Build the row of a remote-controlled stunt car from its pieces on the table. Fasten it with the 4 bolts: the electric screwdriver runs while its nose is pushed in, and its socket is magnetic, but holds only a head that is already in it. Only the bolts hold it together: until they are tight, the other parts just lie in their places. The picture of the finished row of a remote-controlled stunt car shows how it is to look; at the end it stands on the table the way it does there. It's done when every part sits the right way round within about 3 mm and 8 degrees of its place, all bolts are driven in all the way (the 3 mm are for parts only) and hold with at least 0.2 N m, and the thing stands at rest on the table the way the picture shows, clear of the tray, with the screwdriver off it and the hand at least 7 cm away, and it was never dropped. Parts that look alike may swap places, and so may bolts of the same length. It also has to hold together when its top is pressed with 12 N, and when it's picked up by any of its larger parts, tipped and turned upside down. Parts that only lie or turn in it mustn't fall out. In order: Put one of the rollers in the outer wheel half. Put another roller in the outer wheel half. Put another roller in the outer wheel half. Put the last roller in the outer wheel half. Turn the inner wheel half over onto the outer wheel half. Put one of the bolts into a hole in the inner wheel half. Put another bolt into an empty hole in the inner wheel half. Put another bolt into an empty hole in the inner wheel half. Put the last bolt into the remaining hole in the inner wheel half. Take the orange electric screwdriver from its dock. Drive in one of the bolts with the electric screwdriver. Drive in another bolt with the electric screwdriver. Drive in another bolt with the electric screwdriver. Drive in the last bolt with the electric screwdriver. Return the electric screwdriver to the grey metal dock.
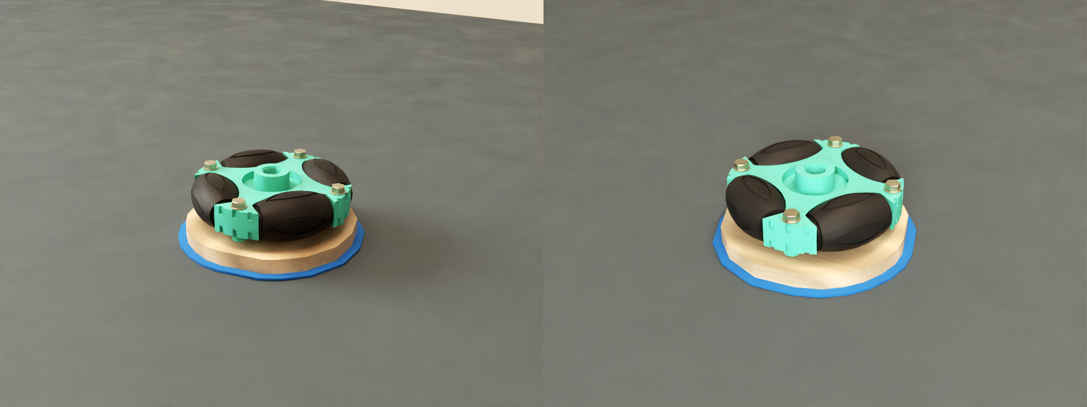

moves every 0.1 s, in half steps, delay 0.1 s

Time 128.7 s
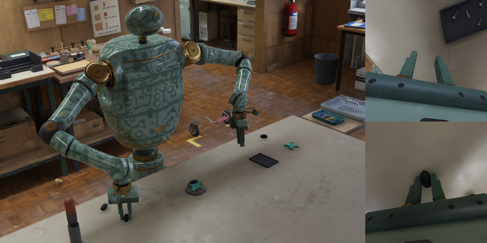C525 R435759597500600500400500495020e372677620 L560748720504599486513485402038e567665794

L566498585509504501500
L567500583511502502500
L568500581509502504500
L568498581508504503500
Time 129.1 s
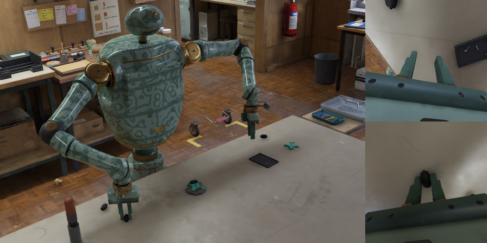C525 R435759597500600500400500495020e372677620 L577748741502600494511493401038e564650803

L563504575509504501500
L552512563509504501500
L538518544
L523522530503502499500
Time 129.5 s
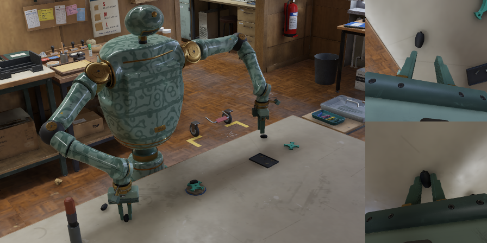C525 R435759597500600500400500495020e372677620 L589749755500600499508499400038e563647804

L510522514
L502516504
hold
hold
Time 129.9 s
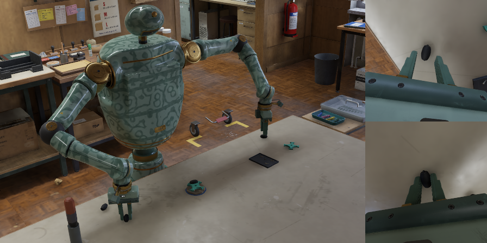C525 R435759597500600500400500495020e372677620 L592754759500600500507500400038e564649804

L498500499
hold
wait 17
R499496502
R499490502
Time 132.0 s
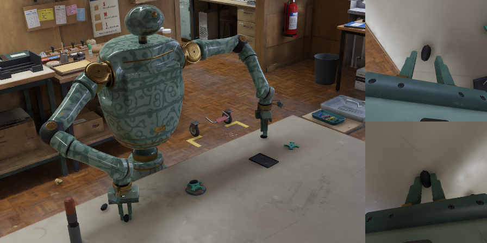C525 R435759597500600500400500495020e372677620 L592754758500600500507500400038e564649803

R505480503500502500500
R512470508502506501500
R525468517505514503500
R543474526508524506500
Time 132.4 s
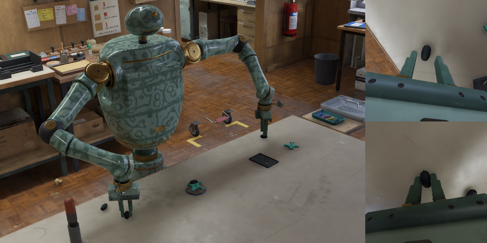C525 R436755598499600501400499497020e372676620 L592754758500600500507500400038e564649803

R564482538510534507500
R581492549511544509500
R587496553512548511500
R589496554511546512500
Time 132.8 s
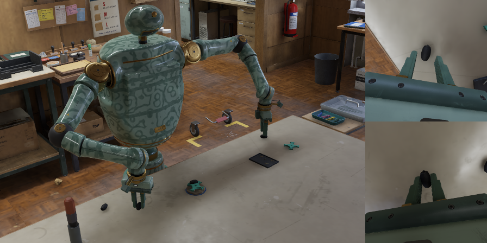C525 R450751606495600509403493523020e383679617 L592754758500600500507500400038e564649803

R589492554511546512500
R587492553508546513500e592530510
R589492554507548514500e595520513
R589494557508548517500
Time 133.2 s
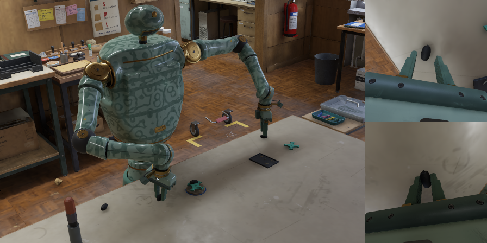C525 R472750619489597521422479558020e409686618 L592754758500600500507500400038e564649803

R589494554508546517500
R589496557508544517500
R584498554507542519500e599494532
R577500544505538518500
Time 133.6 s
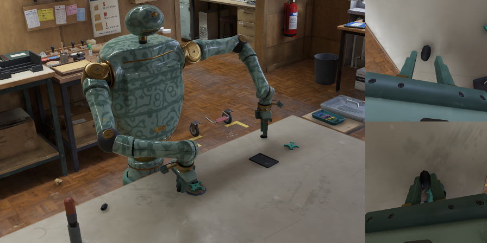C525 R489749630485594530447466578020e426688623 L592754758500600500507500400038e564649803

R562508534503532514500
R539516524502522508500
R522518514499512504500
R507516507
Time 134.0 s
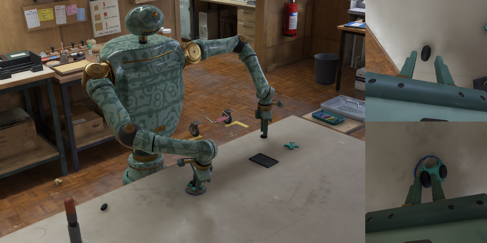C525 R503751638482591537471459586020e443686630 L592754758500600500507500400038e564649803

R501512503500502500500
R497508501
R497504501
R498504499
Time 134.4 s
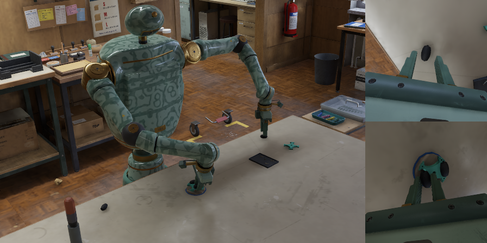C525 R504754639482591538474458587020e445687632 L592754758500600500507500400038e564649803

R500502500
hold
R500500500
hold
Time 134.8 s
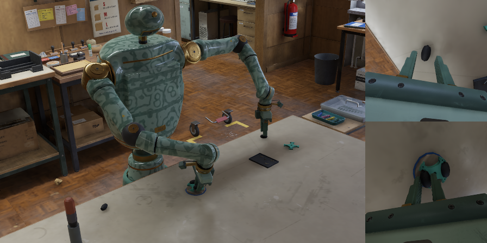C525 R504754639482591538474459587020e445688633 L592754758500600500507500400038e564649803

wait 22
R499500502
R499502502500502500500
R497504501
R498506499500502500500
R500506500
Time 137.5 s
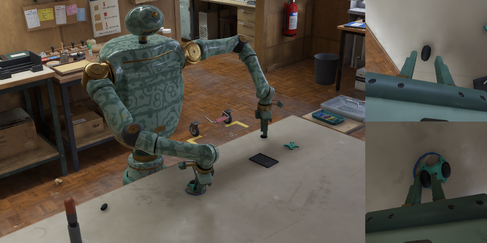C525 R504755639483591538475459588020e445688633 L592754758500600500507500400038e564649803

R499504502
R499504502
R500504500
hold
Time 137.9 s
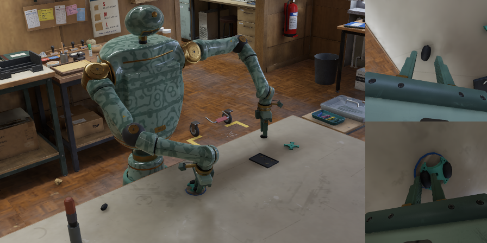C525 R504756639483591538475459588020e445688633 L592754758500600500507500400038e564649803

hold
R499500502
hold
hold
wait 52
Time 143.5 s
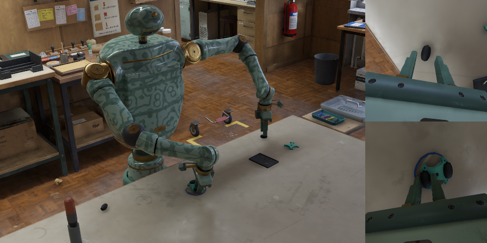C525 R504757639483591538475459588020e445688634 L592754758500600500507500400038e564649803

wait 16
R499500502500502500515
R499500502500502500507 L500506500500498500500
R500500500500500500500 L502514501
L500518500502498501500
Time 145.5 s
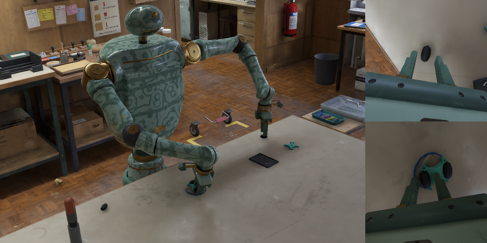C525 R504757640483591538476459588027e445689634 L592755758500600500508500400038e564650803

R500498500 L500518500
R498494499 L500512500
R498486499 L500506500
R494476498
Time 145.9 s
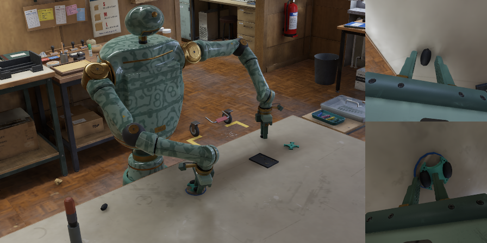C525 R504756639483591538476459588027e445688633 L592759758500600501509501400038e564653802

R486466496498496499511 L501500503
R469464492499492494500 L501500503
R447468489498488492500 L499500502500500500478
R428474486497482491500
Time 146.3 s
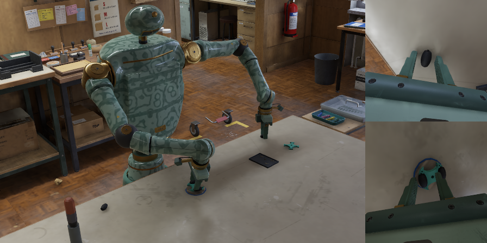C525 R499749638484592536471461587038e439687628 L593759759500600500509501400038e564653802

R415480480493476488500 L500498500
R406484479493474488500e398496466
R403486479493474488500
R404488475493472488500
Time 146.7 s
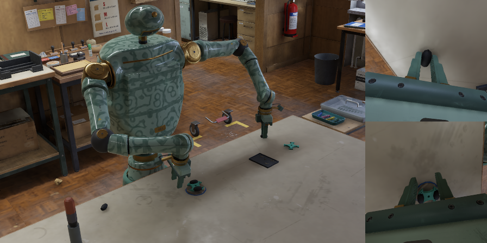C525 R478744633488595527450470581038e412686618 L593759759500600500509501400020e564653802

R403490472493472488500
R401496475494474491500
R399500479494474491500
R399500479492472490500
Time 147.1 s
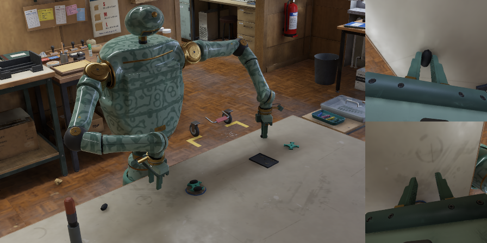C525 R459743628491598520434479572038e395681616 L593759759500600500509500400020e564653802

R397502478491472492500
R398508476490474493500
R400514477490474493500
R400514477490472493500
